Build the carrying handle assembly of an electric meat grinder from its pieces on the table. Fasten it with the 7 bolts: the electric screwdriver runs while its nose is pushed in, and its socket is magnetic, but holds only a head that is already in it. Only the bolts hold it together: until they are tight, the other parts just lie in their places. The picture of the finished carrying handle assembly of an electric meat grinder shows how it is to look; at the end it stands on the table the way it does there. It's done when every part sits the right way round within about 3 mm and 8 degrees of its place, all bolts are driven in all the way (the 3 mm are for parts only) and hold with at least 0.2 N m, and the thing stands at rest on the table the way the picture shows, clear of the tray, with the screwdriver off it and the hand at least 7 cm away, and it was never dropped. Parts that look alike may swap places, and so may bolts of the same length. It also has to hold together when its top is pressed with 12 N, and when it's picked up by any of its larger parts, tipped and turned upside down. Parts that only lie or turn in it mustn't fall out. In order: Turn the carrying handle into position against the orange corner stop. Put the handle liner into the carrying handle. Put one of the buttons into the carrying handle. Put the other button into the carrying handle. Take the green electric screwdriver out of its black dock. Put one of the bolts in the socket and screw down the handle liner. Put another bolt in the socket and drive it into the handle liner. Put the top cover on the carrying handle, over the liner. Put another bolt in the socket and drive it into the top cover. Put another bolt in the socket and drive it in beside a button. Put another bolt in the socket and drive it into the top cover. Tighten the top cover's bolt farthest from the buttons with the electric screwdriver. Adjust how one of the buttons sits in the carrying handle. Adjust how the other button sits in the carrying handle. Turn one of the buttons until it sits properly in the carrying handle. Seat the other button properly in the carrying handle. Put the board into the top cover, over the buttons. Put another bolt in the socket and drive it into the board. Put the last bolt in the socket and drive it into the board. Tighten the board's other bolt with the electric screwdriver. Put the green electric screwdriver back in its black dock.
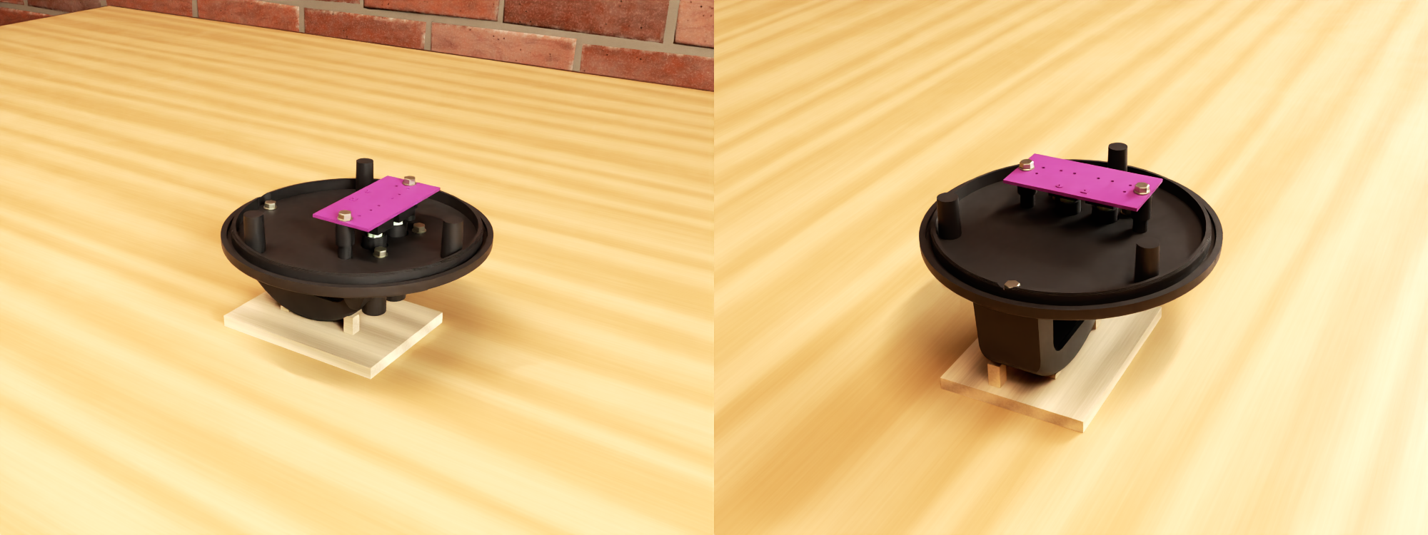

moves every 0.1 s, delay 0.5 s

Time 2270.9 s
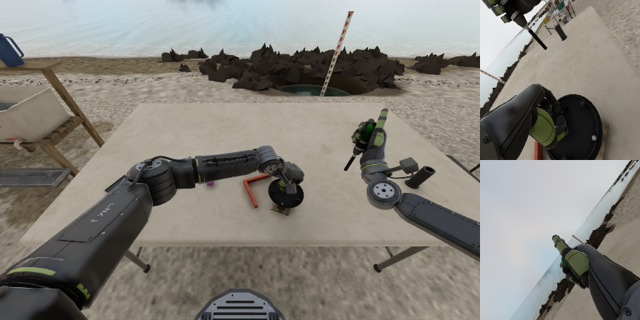C545 R585572363445480581583479551000t568594580i522547583m506536571r488535571l472543574e629575251 L546632345506600503409507459001t518466607i519444608m507455565r490458558l479459552e450577310 E500545

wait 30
Li501504498
hold
hold
L500499499
hold
hold
hold
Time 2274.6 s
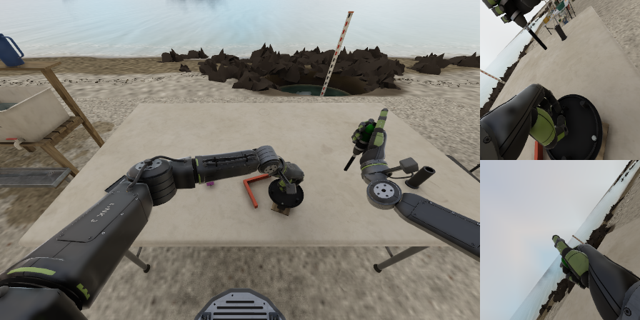C545 R585572363445480581583479551000t568594580i522547583m506536571r488535571l472543574e629575251 L546632345506600503409507459001t518466607i519444608m507455565r490458558l479459552e450577310 E500545

hold
hold
hold
hold
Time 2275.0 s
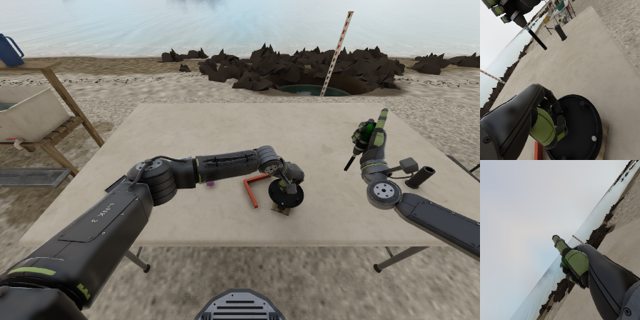C545 R585572363445480581583479551000t568594580i522547583m506536571r488535571l472543574e629575251 L547632345506600503409507459001t518465607i519444608m507455565r490458558l479459552e450577310 E500545

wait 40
Lt500495497
hold
hold
hold
L499498500500498500500
L499499500500497499500
L499499499500497499500e501497501
L499499499500497500500
